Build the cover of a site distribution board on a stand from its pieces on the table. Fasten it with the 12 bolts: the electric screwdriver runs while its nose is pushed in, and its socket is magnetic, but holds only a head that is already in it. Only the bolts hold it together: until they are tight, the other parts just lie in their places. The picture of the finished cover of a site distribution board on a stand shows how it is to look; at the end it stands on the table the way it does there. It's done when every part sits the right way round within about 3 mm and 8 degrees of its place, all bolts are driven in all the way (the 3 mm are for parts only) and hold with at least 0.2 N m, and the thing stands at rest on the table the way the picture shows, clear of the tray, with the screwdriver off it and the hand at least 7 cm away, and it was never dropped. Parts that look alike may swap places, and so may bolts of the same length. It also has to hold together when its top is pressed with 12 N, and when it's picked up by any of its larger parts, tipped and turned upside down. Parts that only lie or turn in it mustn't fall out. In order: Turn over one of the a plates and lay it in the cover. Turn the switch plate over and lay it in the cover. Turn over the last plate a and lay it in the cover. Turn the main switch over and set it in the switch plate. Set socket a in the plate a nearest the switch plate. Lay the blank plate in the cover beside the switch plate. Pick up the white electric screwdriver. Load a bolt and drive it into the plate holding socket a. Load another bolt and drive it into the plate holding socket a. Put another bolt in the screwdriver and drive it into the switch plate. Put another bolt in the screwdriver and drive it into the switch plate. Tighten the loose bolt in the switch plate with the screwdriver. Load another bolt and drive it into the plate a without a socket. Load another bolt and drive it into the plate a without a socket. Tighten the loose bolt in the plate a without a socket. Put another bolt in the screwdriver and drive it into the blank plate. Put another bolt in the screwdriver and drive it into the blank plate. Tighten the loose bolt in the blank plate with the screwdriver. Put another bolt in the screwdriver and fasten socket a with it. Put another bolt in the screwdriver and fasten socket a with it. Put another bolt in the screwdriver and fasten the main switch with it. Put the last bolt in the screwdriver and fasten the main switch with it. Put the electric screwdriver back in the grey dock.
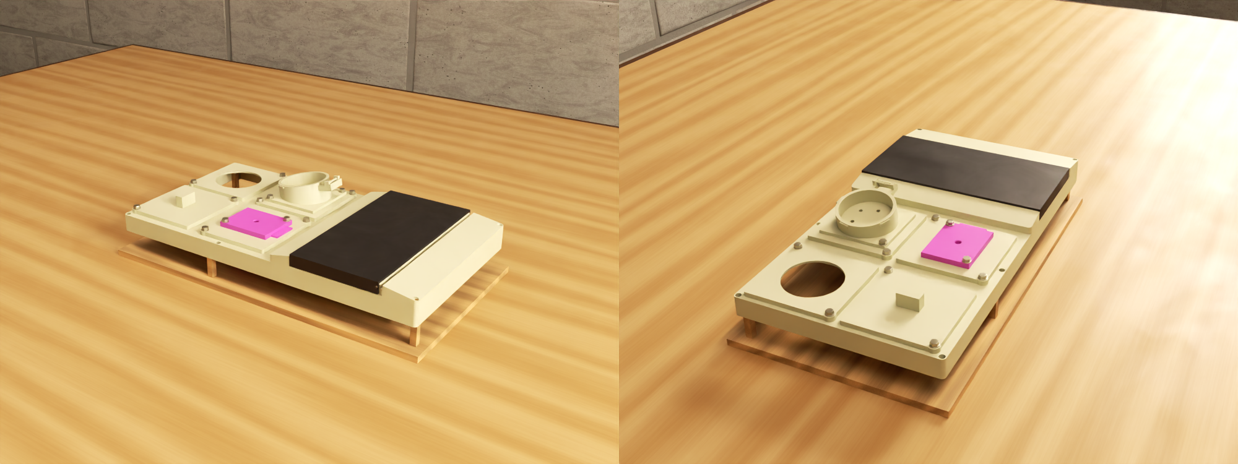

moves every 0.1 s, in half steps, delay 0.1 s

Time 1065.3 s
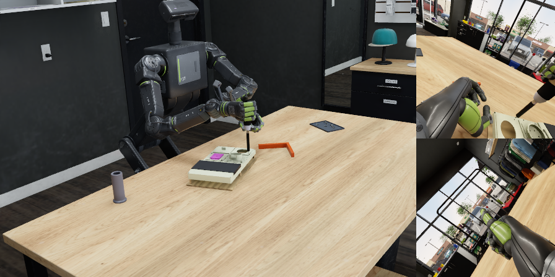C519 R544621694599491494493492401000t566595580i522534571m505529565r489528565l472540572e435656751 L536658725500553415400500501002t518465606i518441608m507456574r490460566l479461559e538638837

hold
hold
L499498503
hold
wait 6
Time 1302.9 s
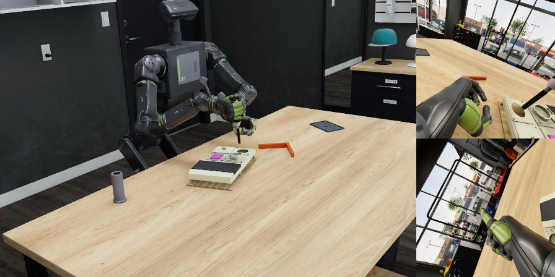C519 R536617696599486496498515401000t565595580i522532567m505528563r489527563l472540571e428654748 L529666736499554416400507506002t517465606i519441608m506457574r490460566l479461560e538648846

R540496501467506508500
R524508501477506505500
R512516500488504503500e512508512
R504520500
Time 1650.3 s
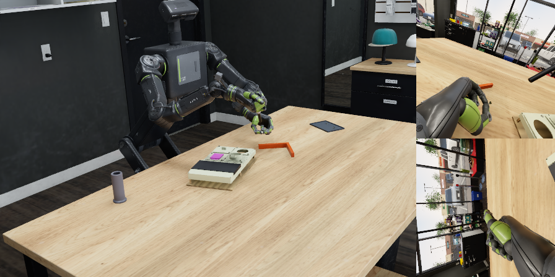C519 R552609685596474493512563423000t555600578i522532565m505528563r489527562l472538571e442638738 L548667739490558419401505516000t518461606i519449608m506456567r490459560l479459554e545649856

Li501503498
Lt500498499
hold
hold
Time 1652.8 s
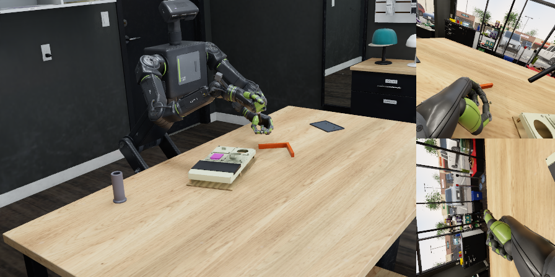C519 R552610685596474493511563423000t555600578i522532565m505528563r489527562l472538571e442639739 L548667739491557419401506514000t518461606i520449608m506456567r490459560l479459554e544649856

R505518532502500499500 L499498503498488489500
R506530541e505540527 L499498503496484486500t500497498
R508540544500498500500 L499500503497478483500
R510546548500498500500e508548540 L499500506497476480500
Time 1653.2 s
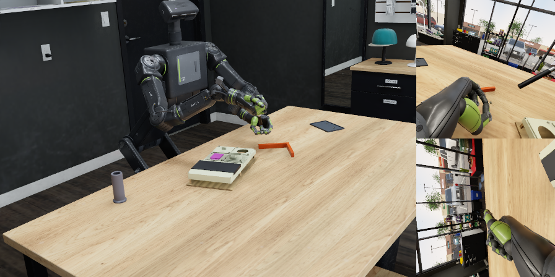C519 R553617693596473493512564424000t555600578i522532565m505528563r489527562l472538571e442646744 L549667739507556418401516502000t518461607i519449608m506456567r490459560l479459554e540652853

R511540545e515548547 L499498506496480482500
R510534543 L500498504496484486500
R507524534500500500500 L501498502498490492500
R501516525 L498498501499494494500
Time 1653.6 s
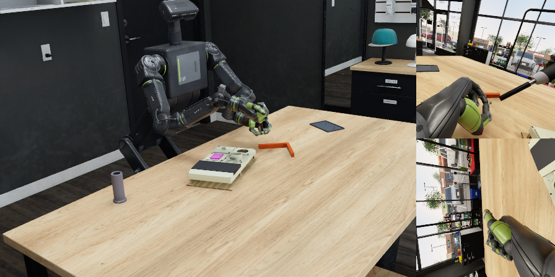C519 R555625701596473493513563424000t555600578i522532565m505528563r489527562l472538571e444655752 L550667739522553418404526490000t518461607i519449608m506456567r490459560l479459554e535653849

R499506514 L499498503
R502500508
L500496504
hold
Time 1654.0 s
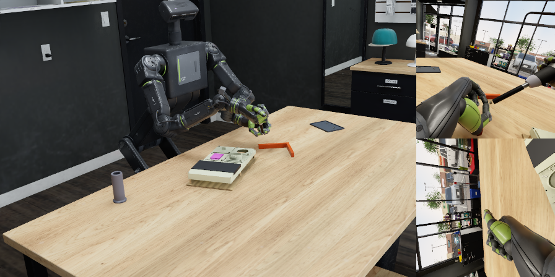C519 R555627703596472493513563424000t555600578i522532565m505528563r489527562l472538571e444656753 L549667739524552418404527489000t518461607i519449608m506456567r490459560l479459554e535653849

hold
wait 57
L500496500
L499496498
L498494497
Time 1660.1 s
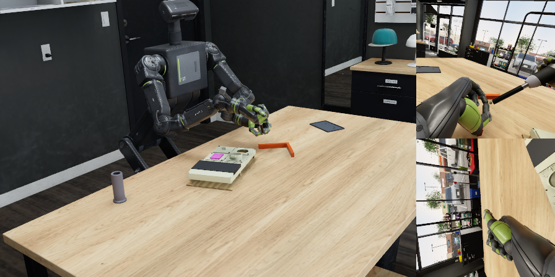C519 R555627703596472494513563424000t555600578i522532565m505528563r489527562l472538571e444656753 L550667739524552418404527489000t518461607i519449608m506456567r490459560l479459554e535653849

L498494497
L499494498
L498494501
L498496501t500497498
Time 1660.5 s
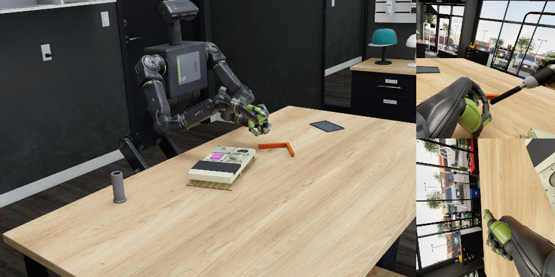C519 R555627703596472494513563424000t555600578i522532565m505528563r489527562l472538571e444656753 L549666738524552418404527489000t518461606i519449608m506456567r490459560l479459554e534653848

L500496500
L498496501
L497494502
L499494503
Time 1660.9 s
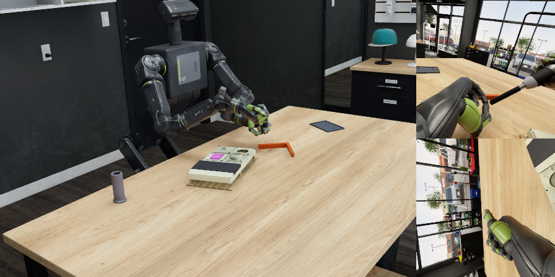C519 R555627703596472494513563424000t555600578i522532565m505528563r489527562l472538571e444656753 L549666738524552418404527489000t517461606i519449608m506456567r490459560l479459554e534653847

L501494502
Le504492495
R499496503
L501498502
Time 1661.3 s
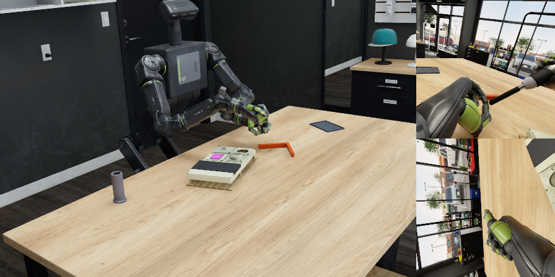C519 R556627703596472494513563424000t555600578i522532565m505528563r489527562l472538571e444656753 L549666738524552418404527489000t517461606i519449608m506456567r490459560l479459554e535652847

hold
hold
L499498506
L498502508
L501504509
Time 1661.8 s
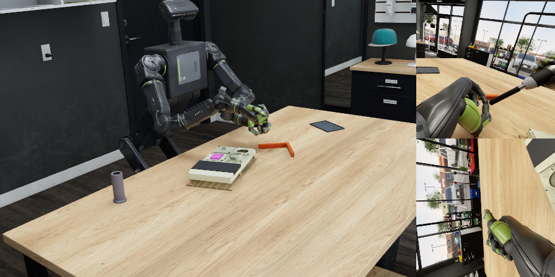C519 R555627703596472493513563424000t555600578i522532565m505528563r489527562l472538571e444656754 L549666738524552418404527489000t517462606i519449608m506456567r490459560l479459554e535652847

hold
L500500504
hold
hold
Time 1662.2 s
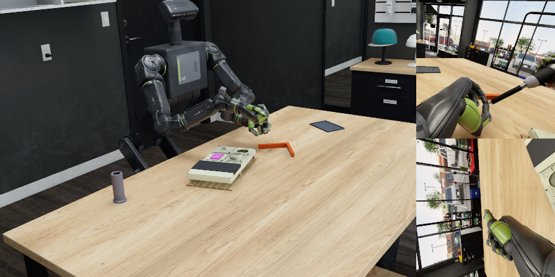C519 R555627703596472493513563424000t555600578i522532565m505528563r489527562l472538571e444656753 L549667738524552418404527489000t518461606i519450608m506456567r490459560l479459554e535652848

hold
hold
Lt500497499
hold
hold
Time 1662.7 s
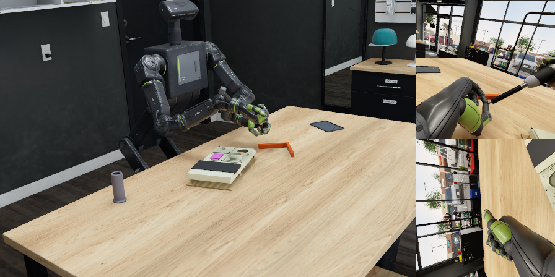C519 R555627703596472493513563424000t555600578i522532565m505528563r489527562l472538571e444656753 L549667738524552418404527489000t517461606i519450608m506456567r490459560l479459554e535652848

hold
Lt501497498
hold
hold
R499496503500500500500
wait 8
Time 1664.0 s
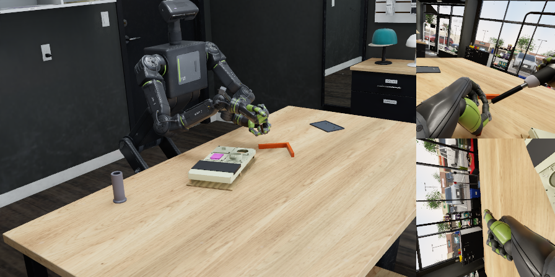C519 R555627703596472493513563424000t555600578i522532565m505528563r489527562l472538571e444656753 L549667738524552418404527489000t518461606i519450608m506456567r490459560l479459554e535652848

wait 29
Lt500496498
Lt501496498
hold
hold
hold
hold
L499498503t500497499i500503499
Lt500498499i500501499m500500501r500500501l500500501
Lt500501500i500496500m500501503r500500502l500500502
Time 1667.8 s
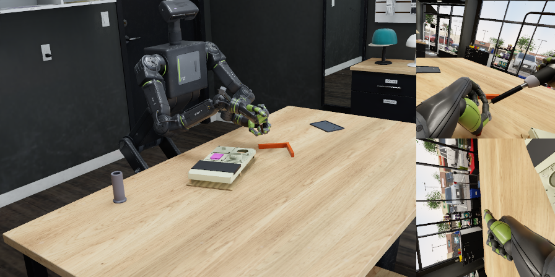C519 R555627703596472494513563424000t555600578i522532565m505528563r489527562l472538571e444656753 L549667738524552418404527489000t517460607i519450608m506456567r490459560l479459554e535652848

Lt500504500i499492500m500500505l500500503
Lt500505500i499492501r500500502l500500502
Lt500504500m500499503r500500502l500500502
Lm500500502r500500502
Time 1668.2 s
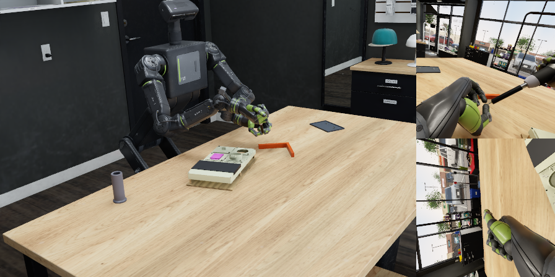C519 R555627703596472493513563424000t555600578i522532565m505528563r489527562l472538571e444656753 L549667738524552418404527489000t517463606i519443608m506457571r490459562l478459557e535652848

Lm500500502r500500502
Lr500500502l500501501
R498494501 L499498506
R498490497 L499498510r500501501
R492482491495502503500 L497498514503502501500r500501501l501501501
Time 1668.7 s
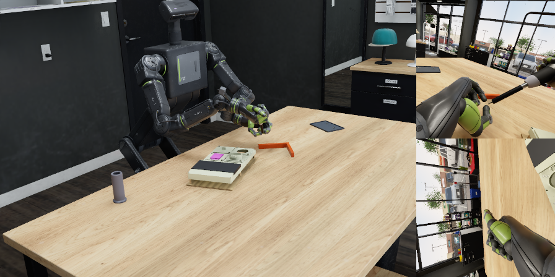C519 R555626702596472494513563424000t555600578i522532565m505528563r489527562l472538571e444655753 L549667739524552418404527489002t517465606i518441608m507456574r490459565l478460559e535653849

R483474484489504505500 L493498516506506501500
R469468479479506508500 L484498508513512502500
R455464481470510512500 L474498495521522504500
R445464482460512515500 L467500480529532506500
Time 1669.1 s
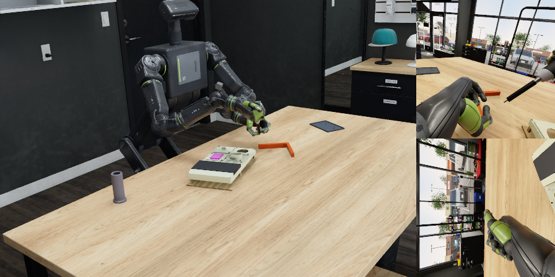C519 R549621697597476493506551414000t555600578i522532565m505528563r489527562l472538571e440654750 L545668740515561422403526501001t517465606i518441608m507456574r490460566l479461560e537652850

R442464489452514518500 L462500469535538507500e522460475
R435466490449516520500 L458504462539542506500
R433468490448516518500 L456506459539542506500
R440474490453514515500t499500499 L457506461537540507500e505438450
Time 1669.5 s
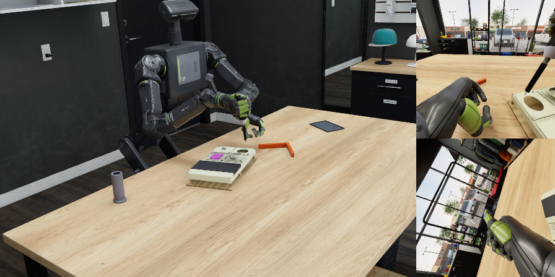C519 R535614694598486489491515402000t555600578i522532565m505528563r489527562l472538571e429654748 L536670732491580441408516536001t517465606i518441608m507456574r490460566l479461560e540643843

R451484493462512514500 L461502467534536505500e506424449
R467498497473510510500 L475500478524526504500e503436458
R482512497483506506500 L484498486517516504500
R494522501492502502500 L492498495508508502500e497478483
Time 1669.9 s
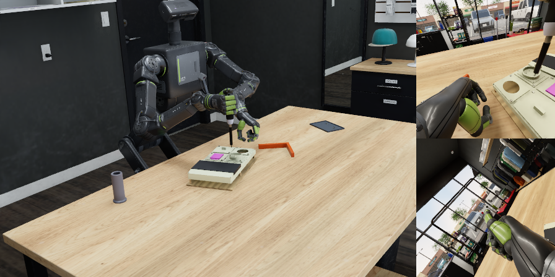C519 R527615692598491484484493402000t554600577i522532565m505528563r489527562l472538571e422656749 L529672727478589461417504556001t517465606i518441608m507456574r490460566l479461560e541630834

R498522501
R502518503
R500510504e499502506
hold
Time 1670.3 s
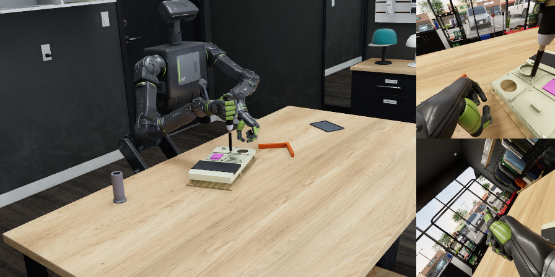C519 R527619692598490484483492402000t554600577i522532565m505528563r489527562l472538571e422659752 L529671727477590462418503557001t517465606i518441608m507456574r490460566l479461560e541629834

R499498503
hold
hold
hold
hold
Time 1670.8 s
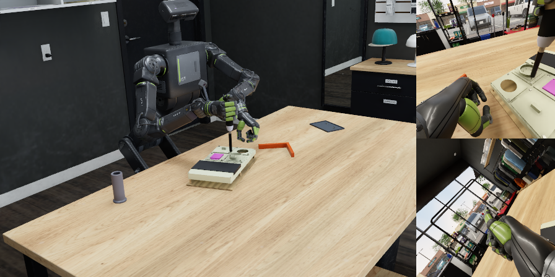C519 R527620692598490484483492402000t554600577i522532565m505528563r489527562l472538571e422659752 L529671727478590462418503557001t517465606i518441608m507456574r490460566l479461560e541629834

hold
hold
hold
hold
hold
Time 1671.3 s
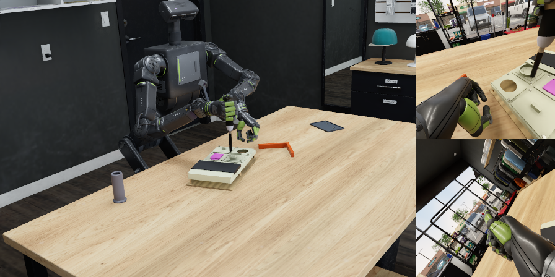C519 R527619692598490484483492402000t554600577i522532565m505528563r489527562l472538571e422659752 L529671727478590462418503557001t517465606i518441608m507456574r490460566l479461560e541629834

hold
hold
hold
hold
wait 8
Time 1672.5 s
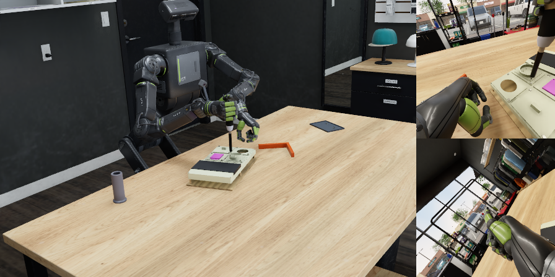C519 R527619692598490484483492402000t554600577i522532565m505528563r489527562l472538571e422659752 L529671727478590462418503557001t517465606i518441608m507456574r490460566l479461560e541629834

hold
hold
hold
hold
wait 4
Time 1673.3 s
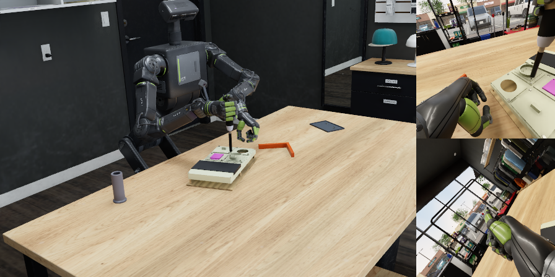C519 R527619692598490484483492402000t554600577i522532565m505528563r489527562l472538571e422659752 L529671727478590462418503557001t517465606i518441608m507456574r490460566l479461560e541629834

hold
hold
hold
hold
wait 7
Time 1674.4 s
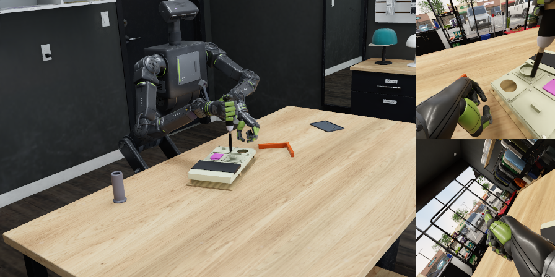C519 R527619692598490484483492402000t554600577i522532565m505528563r489527562l472538571e422659752 L529671727478590462418503557001t517465606i518441608m507456574r490460566l479461560e541629834

hold
hold
hold
hold
hold
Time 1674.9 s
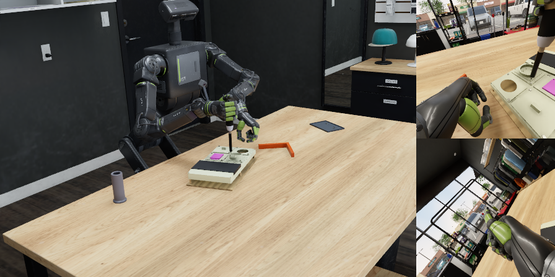C519 R527619692598490484483492402000t554600577i522532565m505528563r489527562l472538571e422659752 L529671727478590462418503557001t517465606i518441608m507456574r490460566l479461560e541629834

hold
hold
hold
hold
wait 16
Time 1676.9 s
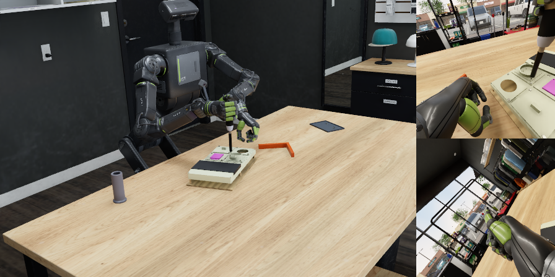C519 R527619692598490484483492402000t554600577i522532565m505528563r489527562l472538571e422659752 L529671727478590462418503557001t517465606i518441608m507456574r490460566l479461560e541629834

hold
hold
hold
hold
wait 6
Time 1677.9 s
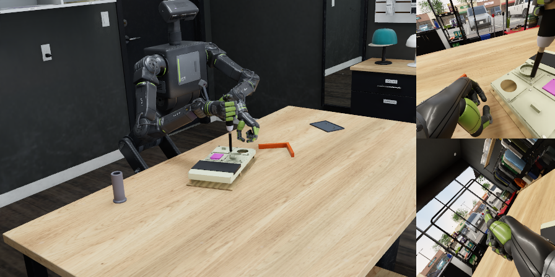C519 R527619692598490484483492402000t554600577i522532565m505528563r489527562l472538571e422659752 L529671727478590462418503557001t517465606i518441608m507456574r490460566l479461560e541629834

hold
hold
hold
hold
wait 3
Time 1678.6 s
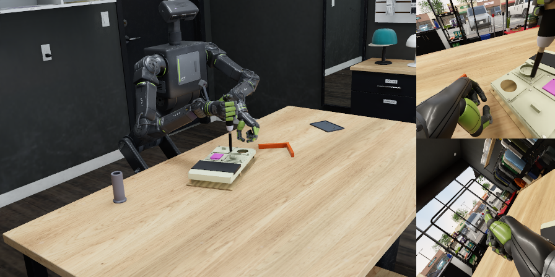C519 R527619692598490484483492402000t554600577i522532565m505528563r489527562l472538571e422659752 L529671727478590462418503557001t517465606i518441608m507456574r490460566l479461560e541629834

hold
hold
hold
hold
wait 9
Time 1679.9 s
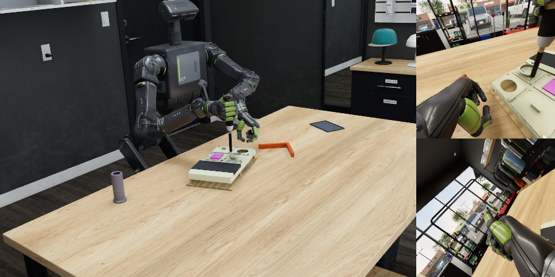C519 R527619692598490484483492402000t554600577i522532565m505528563r489527562l472538571e422659752 L529671727478590462418503557001t517465606i518441608m507456574r490460566l479461560e541629834

hold
hold
hold
hold
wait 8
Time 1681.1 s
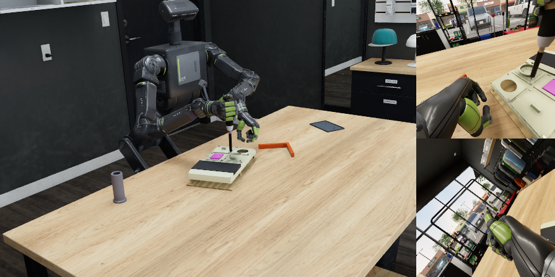C519 R527619692598490484483492402000t554600577i522532565m505528563r489527562l472538571e422659752 L529671727478590462418503557001t517465606i518441608m507456574r490460566l479461560e541629834

hold
hold
hold
hold
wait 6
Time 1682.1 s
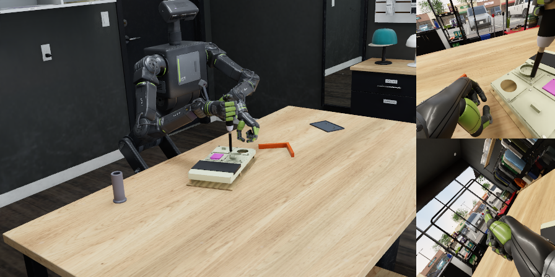C519 R527619692598490484483492402000t554600577i522532565m505528563r489527562l472538571e422659752 L529671727478590462418503557001t517465606i518441608m507456574r490460566l479461560e541629834

R502498503
hold
R501500502
R499500503
hold
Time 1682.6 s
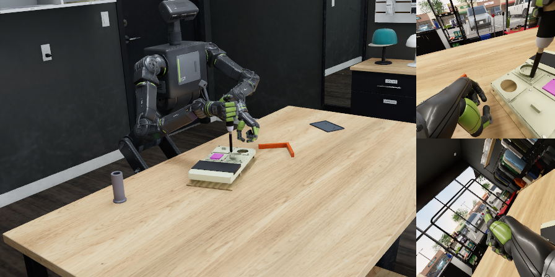C519 R527620691598490484483492402000t554600577i522532565m505528563r489527562l472538571e422659752 L529671727478590462418503557001t517465606i518441608m507456574r490460566l479461560e541629834

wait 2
R500498504
hold
R500498504
hold
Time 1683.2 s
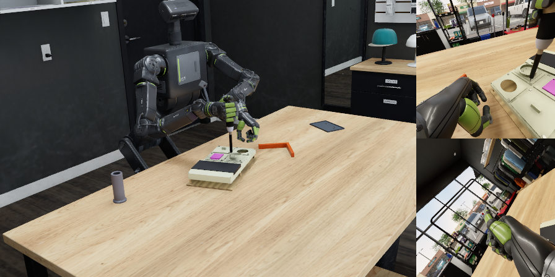C519 R527621692598490484483492402000t554600577i522532565m505528563r489527562l472538571e422659752 L529671727478590462418503557001t517465606i518441608m507456574r490460566l479461560e541629834

R499500503
hold
hold
hold
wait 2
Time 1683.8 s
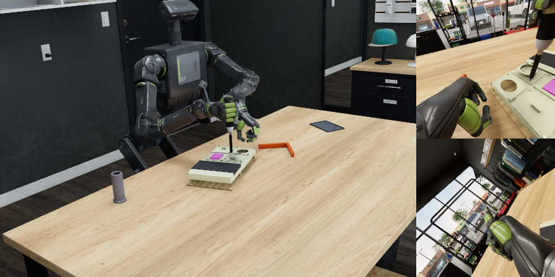C519 R527621692598491484483492402000t554600577i522532565m505528563r489527562l472538571e422659752 L529671727478590462418503557001t517465606i518441608m507456574r490460566l479461560e541629834

R499500503
hold
hold
hold
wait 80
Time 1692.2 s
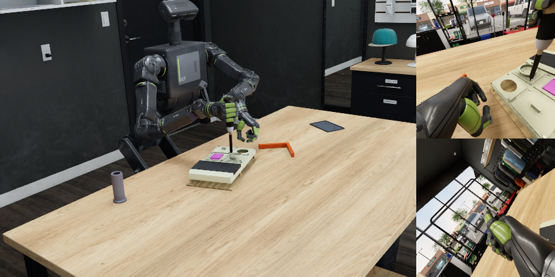C519 R527621692598491484483492402000t554600577i522532565m505528563r489527562l472538571e422659752 L529671727478590462418503557001t517465606i518441608m507456574r490460566l479461560e541629834

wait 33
R500496504
R500494504
R499492503
hold
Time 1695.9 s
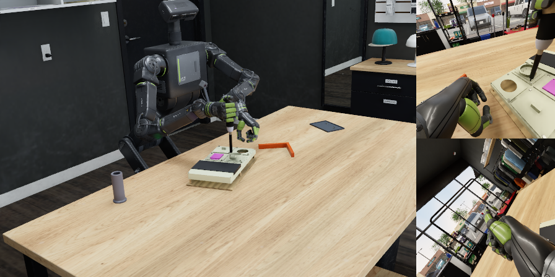C519 R527621692598491484483492402000t554600577i522532565m505528563r489527562l472538571e422659752 L529671727478590462418503557001t517465606i518441608m507456574r490460566l479461560e541629834

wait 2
R499496503
hold
R499498503
hold
R499498503
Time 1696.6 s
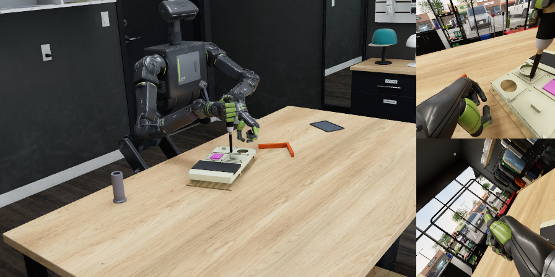C519 R527621692598490484483492402000t554600577i522532565m505528563r489527562l472538571e422659752 L529671727478590462418503557001t517465606i518441608m507456574r490460566l479461560e541629834

hold
hold
hold
hold
hold
hold
R499498503
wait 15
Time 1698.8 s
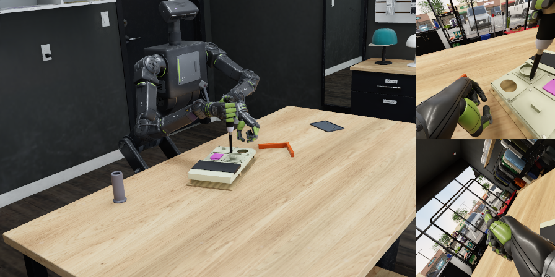C519 R527621692598491484483492402000t554600577i522532565m505528563r489527562l472538571e422659752 L529671727478590462418503557001t517465606i518441608m507456574r490460566l479461560e541629834

hold
hold
hold
hold
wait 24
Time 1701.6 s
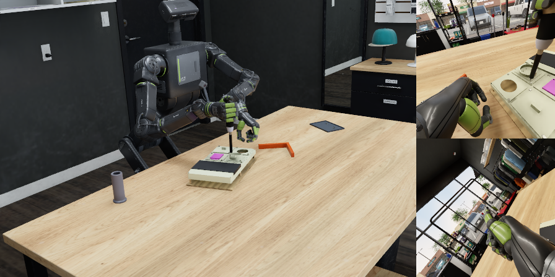C519 R527621692598491484483492402000t554600577i522532565m505528563r489527562l472538571e422659752 L529671727478590462418503557001t517465606i518441608m507456574r490460566l479461560e541629834

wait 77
R499496503
R498494501
R498492501
hold
